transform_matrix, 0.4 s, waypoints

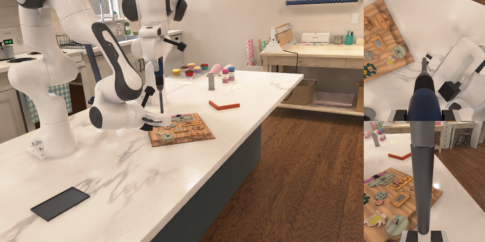R 487 -212 163, 21 94 -27, 98 -22 0, 13. L 490 -199 349, 1 0 -100, 30 -95 0, 34. Camera 1167 -1151 567, -50 80 -35, 86 51 -6
right matrix: 0.058 0.976 0.210 0.487 0.262 -0.218 0.940 -0.212 0.963 0.000 -0.268 0.163; gripper: 0.013
left matrix: 0.953 0.302 0.014 0.490 0.302 -0.953 0.001 -0.199 0.014 0.003 -1.000 0.349; gripper: 0.034

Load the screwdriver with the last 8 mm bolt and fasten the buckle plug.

right matrix: 0.062 0.973 0.221 0.485 0.259 -0.230 0.938 -0.220 0.964 -0.001 -0.266 0.161
left matrix: 0.954 0.300 0.013 0.490 0.300 -0.954 0.002 -0.199 0.013 0.002 -1.000 0.350; gripper: 0.025
